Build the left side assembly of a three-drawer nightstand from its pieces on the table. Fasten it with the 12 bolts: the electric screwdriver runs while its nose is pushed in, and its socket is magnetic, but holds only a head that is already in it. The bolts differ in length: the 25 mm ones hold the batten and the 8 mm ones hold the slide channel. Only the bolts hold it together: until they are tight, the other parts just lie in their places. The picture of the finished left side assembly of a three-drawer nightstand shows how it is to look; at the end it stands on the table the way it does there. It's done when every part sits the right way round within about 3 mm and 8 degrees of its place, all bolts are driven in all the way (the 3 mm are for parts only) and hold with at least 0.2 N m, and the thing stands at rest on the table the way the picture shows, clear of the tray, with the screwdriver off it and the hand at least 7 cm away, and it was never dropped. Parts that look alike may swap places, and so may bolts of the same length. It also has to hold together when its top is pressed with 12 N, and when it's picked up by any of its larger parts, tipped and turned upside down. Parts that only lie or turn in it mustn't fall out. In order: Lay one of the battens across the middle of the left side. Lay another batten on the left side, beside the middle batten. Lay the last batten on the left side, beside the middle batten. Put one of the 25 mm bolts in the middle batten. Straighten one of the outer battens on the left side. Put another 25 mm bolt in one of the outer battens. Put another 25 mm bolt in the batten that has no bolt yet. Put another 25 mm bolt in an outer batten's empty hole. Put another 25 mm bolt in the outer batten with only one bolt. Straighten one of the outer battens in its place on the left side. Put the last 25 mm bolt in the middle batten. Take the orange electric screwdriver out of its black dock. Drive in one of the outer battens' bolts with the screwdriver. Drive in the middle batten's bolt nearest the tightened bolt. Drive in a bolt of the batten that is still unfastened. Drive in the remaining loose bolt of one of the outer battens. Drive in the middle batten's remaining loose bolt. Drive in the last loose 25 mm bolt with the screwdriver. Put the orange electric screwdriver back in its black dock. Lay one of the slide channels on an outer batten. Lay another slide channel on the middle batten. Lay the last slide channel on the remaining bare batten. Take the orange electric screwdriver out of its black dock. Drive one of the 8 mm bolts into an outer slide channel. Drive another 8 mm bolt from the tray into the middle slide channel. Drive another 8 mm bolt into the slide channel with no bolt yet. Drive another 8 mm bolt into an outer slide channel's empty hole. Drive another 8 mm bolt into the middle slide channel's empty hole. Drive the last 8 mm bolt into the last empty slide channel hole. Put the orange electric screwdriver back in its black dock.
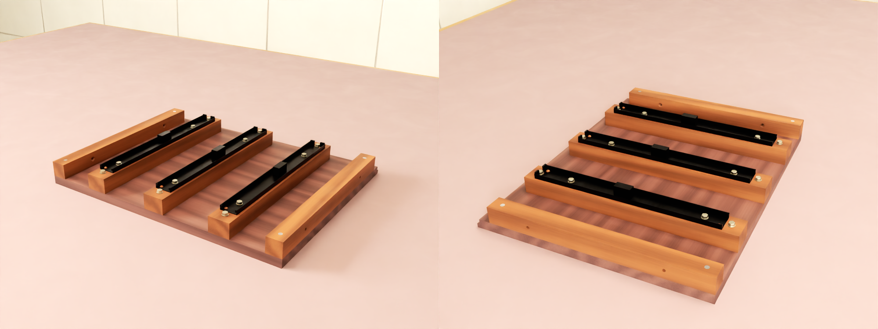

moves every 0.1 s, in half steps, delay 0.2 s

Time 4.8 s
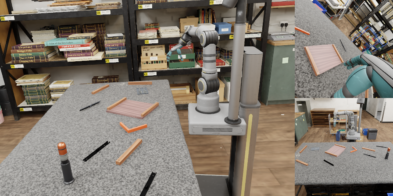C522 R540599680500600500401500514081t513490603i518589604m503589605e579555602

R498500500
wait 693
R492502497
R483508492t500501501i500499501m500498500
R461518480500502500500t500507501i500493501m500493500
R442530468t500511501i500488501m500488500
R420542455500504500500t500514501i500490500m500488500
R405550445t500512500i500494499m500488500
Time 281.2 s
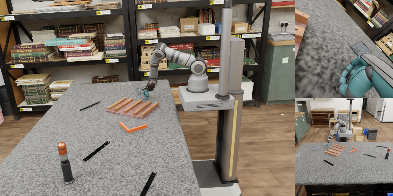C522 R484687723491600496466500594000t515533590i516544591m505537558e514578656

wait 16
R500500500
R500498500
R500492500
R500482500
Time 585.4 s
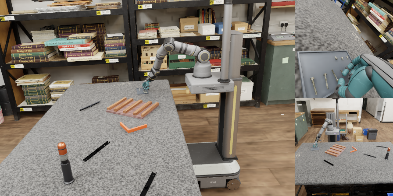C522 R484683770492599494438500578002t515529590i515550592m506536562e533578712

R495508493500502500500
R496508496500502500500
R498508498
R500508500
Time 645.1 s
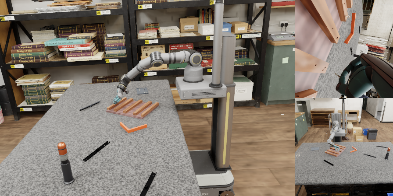C522 R426668664428564475533500406000t515533590i516543591m505537558e507594669

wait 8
R500506500
R500514500
R500518502
R500514502
hold
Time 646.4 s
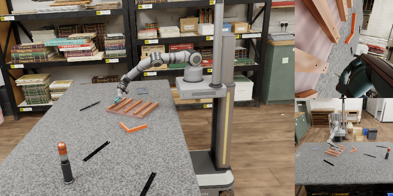C522 R426669664428564475533500406000t515533590i516543591m505537558e507595670

hold
hold
hold
hold
hold
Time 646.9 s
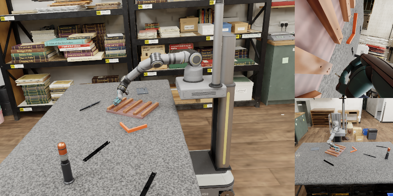C522 R426671664428564475533500406000t515533590i516543591m505537558e507596670

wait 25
R502500500
R502504500
R504508498
R506512497
R506512497
R506510497
hold
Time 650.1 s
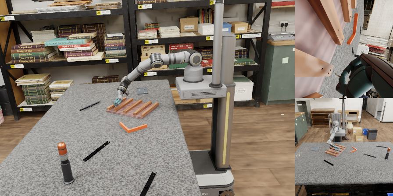C522 R426672664428564475533500406000t515533590i516543591m505537558e507597670

hold
hold
R500500502
hold
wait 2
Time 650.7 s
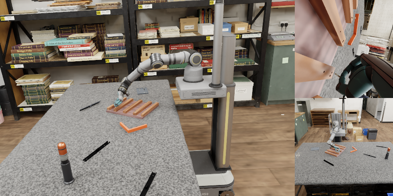C522 R427673663428564475533500406000t515533590i516543591m505537558e507597670

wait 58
R500502500
R500504500
R500506500
R500506500
R498506500
hold
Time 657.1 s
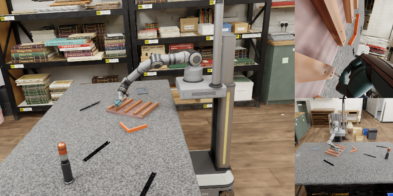C522 R427674663428564475533500406000t515533590i516543591m505537558e507598670

R498504502
R500504502
hold
hold
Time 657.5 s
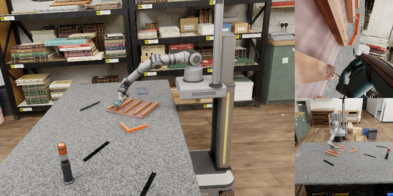C522 R426675663428564475533500406000t515533590i516543591m505537558e507598670

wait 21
R502500502
R502502502
R504502502
hold
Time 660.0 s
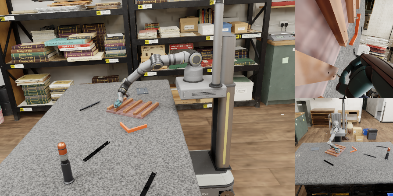C522 R427675663428564475533500406000t515533590i516543591m505537558e507599670

R504500502
hold
R502500502
hold
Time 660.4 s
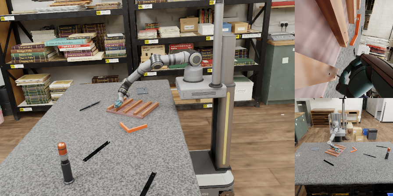C522 R427676663428564475533500406000t515533590i516543591m505537558e507599670

hold
hold
hold
hold
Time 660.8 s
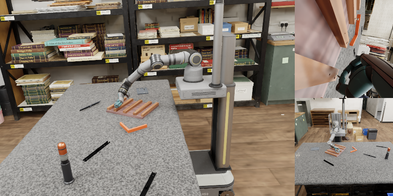C522 R427676664428564475533500406000t515533590i516543591m505537558e507599670

hold
hold
hold
hold
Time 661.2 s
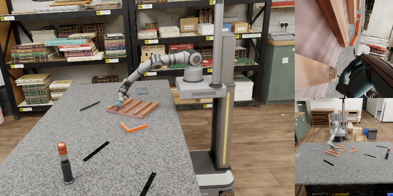C522 R427676664428564475533500406000t515533590i516543591m505537558e507599670

hold
Rt500502500
hold
Ri500498499
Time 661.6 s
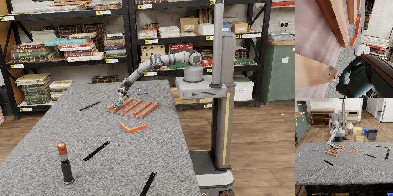C522 R427676664428564475533500406000t515533590i516543591m505537558e507599670

hold
hold
hold
hold
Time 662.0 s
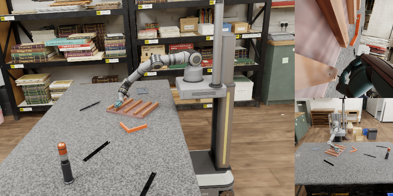C522 R427676664428564475533500406000t515533591i516543591m505537558e507599670

hold
hold
hold
R502500502
